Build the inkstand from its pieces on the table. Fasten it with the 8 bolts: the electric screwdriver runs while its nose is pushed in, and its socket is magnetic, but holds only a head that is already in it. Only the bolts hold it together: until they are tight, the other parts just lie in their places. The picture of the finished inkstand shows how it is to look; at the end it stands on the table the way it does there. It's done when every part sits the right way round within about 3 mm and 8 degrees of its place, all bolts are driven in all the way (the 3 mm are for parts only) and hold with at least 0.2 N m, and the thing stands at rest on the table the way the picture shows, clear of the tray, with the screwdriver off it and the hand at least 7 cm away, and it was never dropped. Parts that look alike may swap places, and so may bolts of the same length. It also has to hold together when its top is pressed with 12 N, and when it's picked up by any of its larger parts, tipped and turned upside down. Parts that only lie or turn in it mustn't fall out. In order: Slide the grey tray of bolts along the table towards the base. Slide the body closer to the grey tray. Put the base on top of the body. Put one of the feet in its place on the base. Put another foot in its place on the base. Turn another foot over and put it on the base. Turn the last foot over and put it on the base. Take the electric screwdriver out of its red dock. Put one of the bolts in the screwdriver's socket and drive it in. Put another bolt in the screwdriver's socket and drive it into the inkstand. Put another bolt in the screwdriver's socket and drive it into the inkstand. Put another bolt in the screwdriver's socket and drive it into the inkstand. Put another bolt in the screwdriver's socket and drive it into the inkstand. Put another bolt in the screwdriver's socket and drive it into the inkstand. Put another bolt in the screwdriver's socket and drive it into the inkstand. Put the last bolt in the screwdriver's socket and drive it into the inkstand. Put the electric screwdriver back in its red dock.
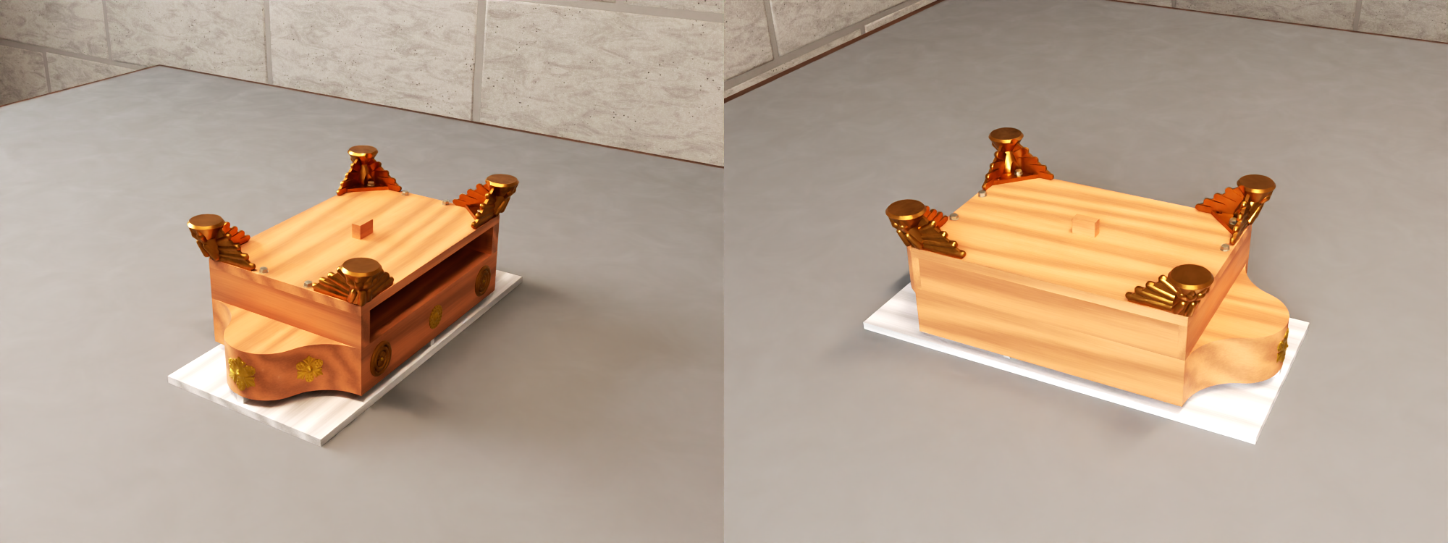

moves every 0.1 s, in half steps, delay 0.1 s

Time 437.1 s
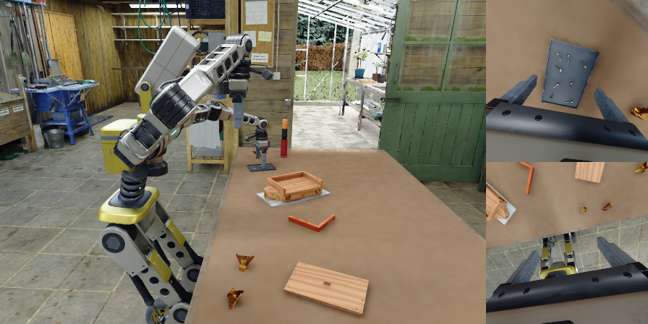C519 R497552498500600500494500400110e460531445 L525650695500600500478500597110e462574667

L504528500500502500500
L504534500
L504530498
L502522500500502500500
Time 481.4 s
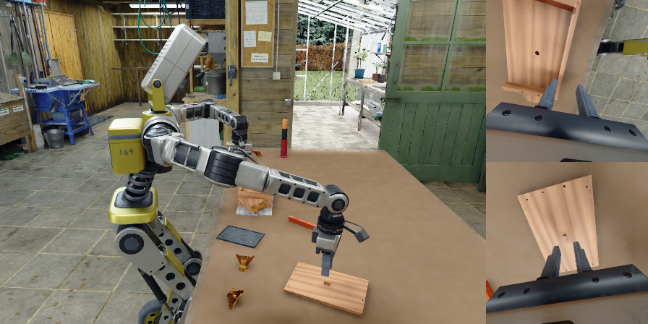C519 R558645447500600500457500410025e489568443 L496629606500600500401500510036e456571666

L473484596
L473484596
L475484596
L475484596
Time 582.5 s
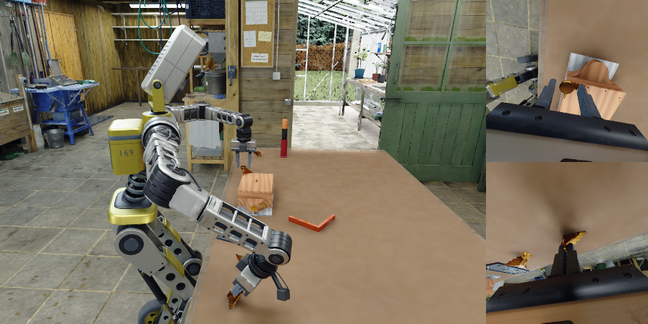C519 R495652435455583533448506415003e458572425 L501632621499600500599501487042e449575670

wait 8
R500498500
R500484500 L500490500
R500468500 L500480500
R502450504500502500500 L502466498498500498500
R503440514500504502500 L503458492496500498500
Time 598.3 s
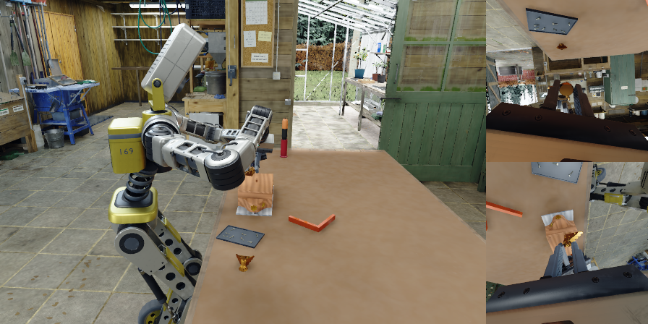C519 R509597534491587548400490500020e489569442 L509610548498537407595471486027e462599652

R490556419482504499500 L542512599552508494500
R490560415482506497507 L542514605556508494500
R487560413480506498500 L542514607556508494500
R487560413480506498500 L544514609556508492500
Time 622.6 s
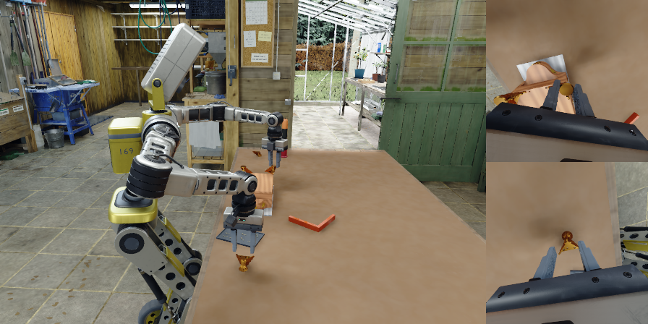C519 R501643468500600500402500518042e449565423 L537630618502600500584498446027e471572651

L502492504502490494500e494488506
Re498508500 L502498502502494496500
Le502498500
L500504502
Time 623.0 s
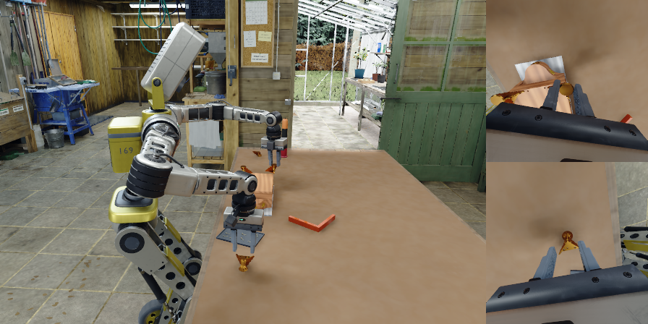C519 R500643468500600500402500518042e449565423 L537630619506600501587496451027e470572653

L500496502500500500500
L496502498
hold
L500500498
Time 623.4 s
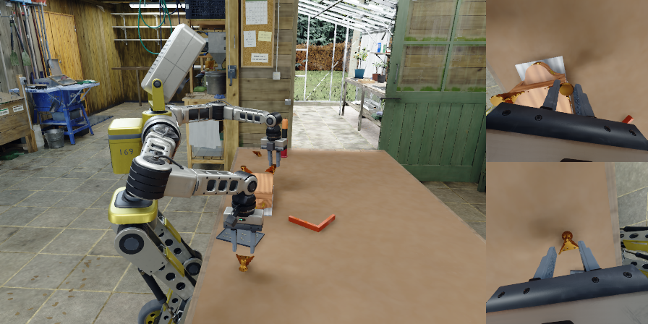C519 R501643468500600500402500518042e448566423 L537629619506600501587496450027e470571653

L502500498
L504500498
L502500500
L500502502
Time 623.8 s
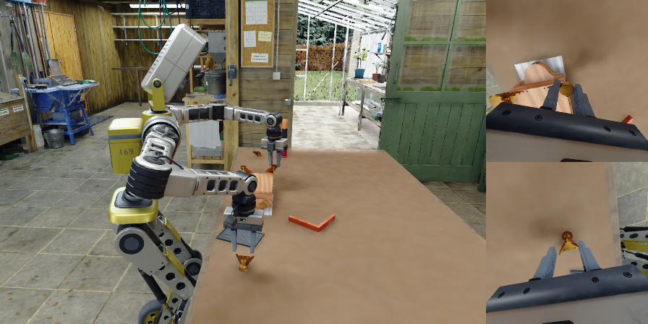C519 R501643468500600500402500518042e448566423 L537630619506600501587496451027e471572652

L498502502
hold
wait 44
L500498500
L500494500
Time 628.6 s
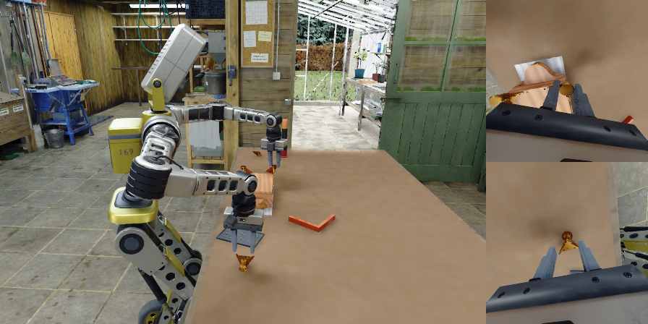C519 R501643468500600500402500518042e448566423 L537630619506600501587496451027e471572652

L500490500
hold
hold
hold
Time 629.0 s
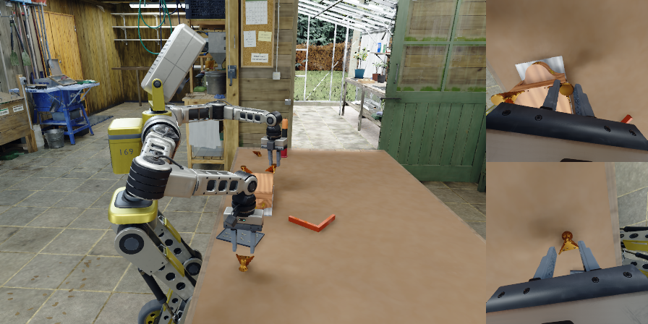C519 R501643468500600500402500518042e448566423 L537629619506600501587496451027e471571653

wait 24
L496506496498502502500
L493512492498504504500
L496510494
L500506498
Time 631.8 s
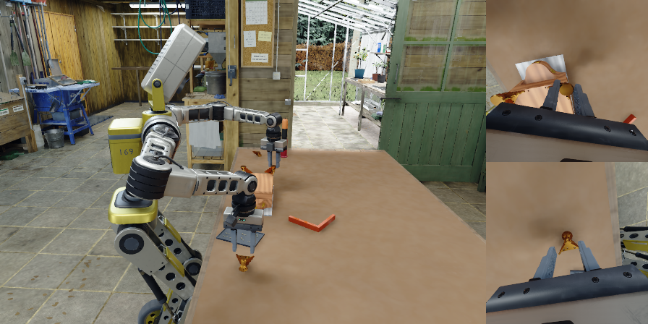C519 R501643468500600500402500518042e448566423 L536631618504600500586497449027e471572652

hold
L500502502
L498500502
L496500500
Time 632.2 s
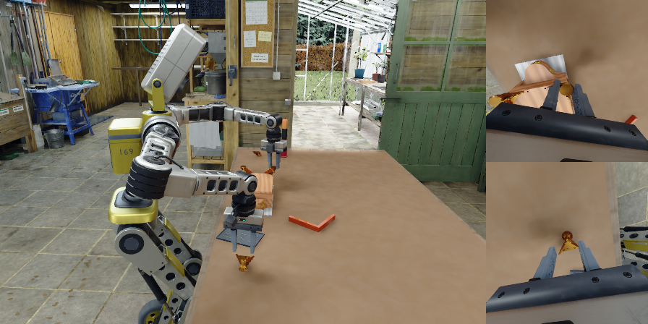C519 R501643468500600500402500518042e448566423 L536631618504600501586497449027e471572652

L498500498
L502500496
L504500498
hold
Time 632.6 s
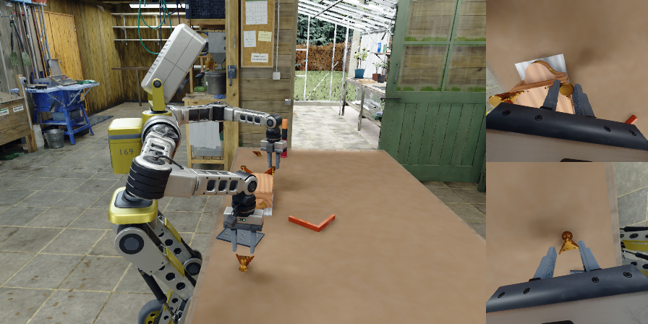C519 R501643468500600500402500518042e448566423 L536631618504600501586497449027e471573652

L500502502
hold
hold
L500502500
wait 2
L500500500
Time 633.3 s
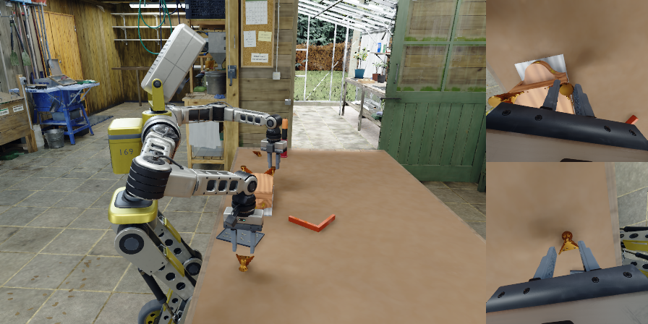C519 R501643468500600500402500518042e448566423 L536632618504600501586497449027e471573652

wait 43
L500498500
L500494500
L500490500
hold
hold
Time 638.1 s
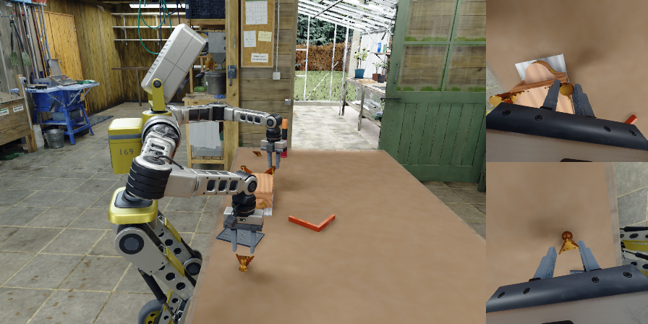C519 R501643468500600500402500518042e448566423 L536631618504600500586497449027e471572652

hold
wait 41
L502500500498500504500
L504502500496502506500
L504504498
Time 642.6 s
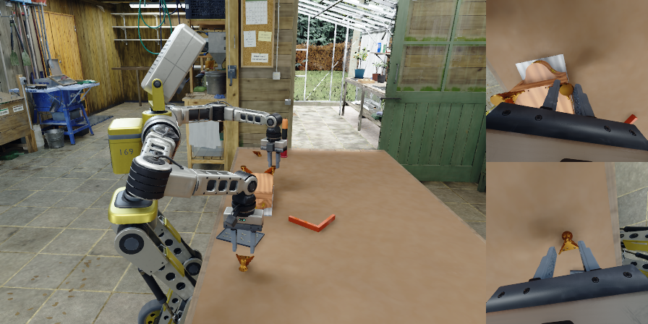C519 R501643468500600500402500518042e448566423 L536631618503600500586498449027e471572652

L502504500
hold
L498502502
hold
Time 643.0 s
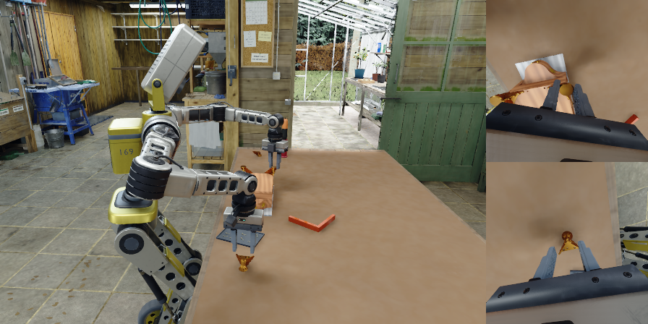C519 R501643468500600500402500518042e448566423 L537631618501600499586498448027e472573651

L498502498
hold
L502500496
L502500498
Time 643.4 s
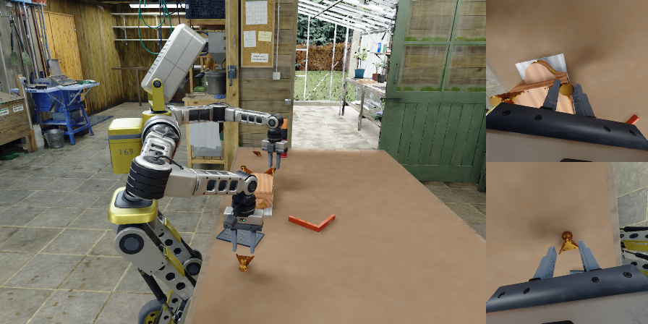C519 R501643468500600500402500518042e448566423 L537632618501600499586499448027e472573651

L502502500
hold
L500504500
L500504500
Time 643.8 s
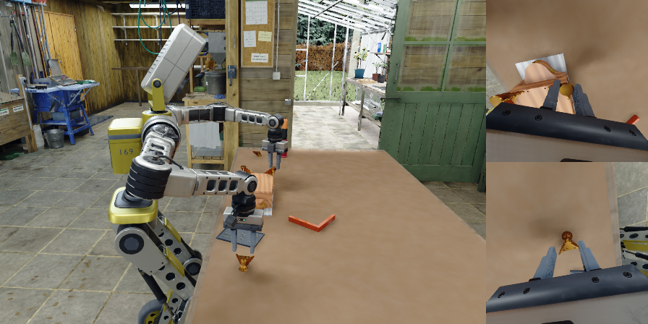C519 R500643468500600500402500518042e448566423 L537632618501600499586499448027e472573651

hold
hold
hold
hold
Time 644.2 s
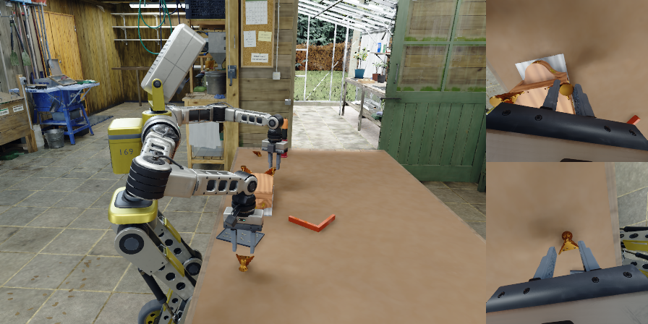C519 R501643468500600500402500518042e448566423 L537632618501600499586499448027e472573651

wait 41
L500496500
L500492500
hold
L500496500
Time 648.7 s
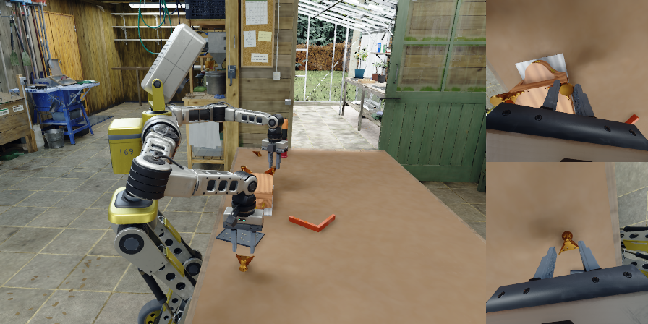C519 R501643468500600500402500518042e448566423 L537631618501600499586498448027e472573651

hold
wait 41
L500500500504498500500
L502500500
L502502498504500498500
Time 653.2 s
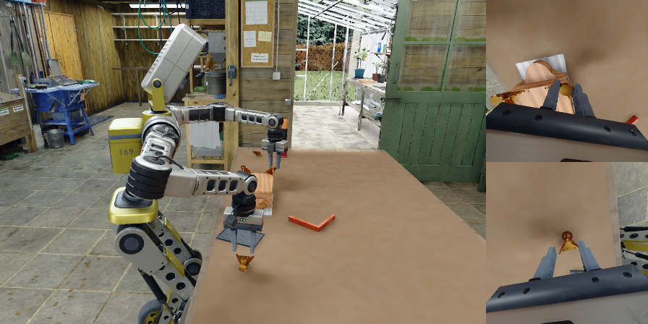C519 R501643468500600500402500518042e448566423 L537631618501600501586499449027e472573651

L502502500
L500502502500500500500
L498502502
hold
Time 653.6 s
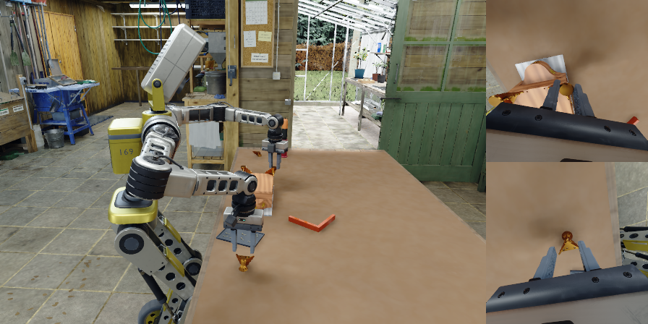C519 R501643468500600500402500518042e448566423 L537631618502600501586499449027e472573650

L498502498
hold
L500504498
L502502500
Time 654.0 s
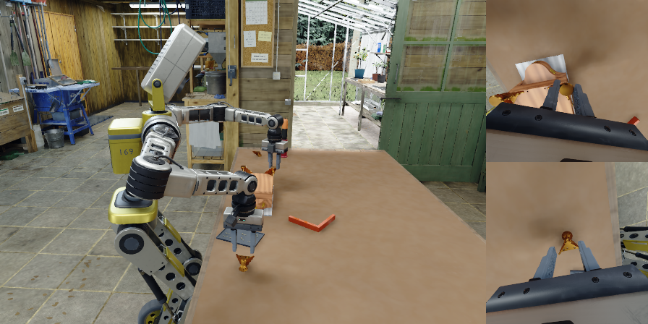C519 R501643468500600500402500518042e448566423 L537632618502600502586499449027e472573651

L504504500
L502504500
L500504498
hold
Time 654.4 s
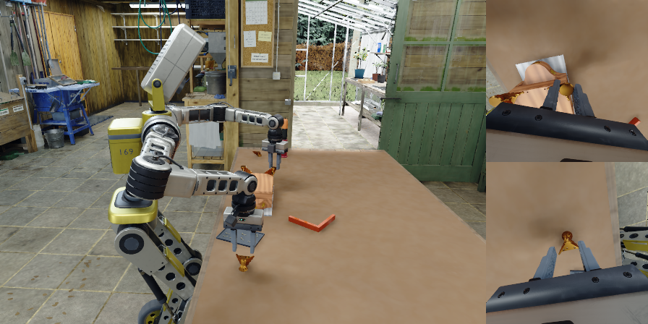C519 R501643468500600500402500518042e448566423 L537632618501600502586500449027e472573650

hold
R500500500
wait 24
L502500498
L500496498
L500492498
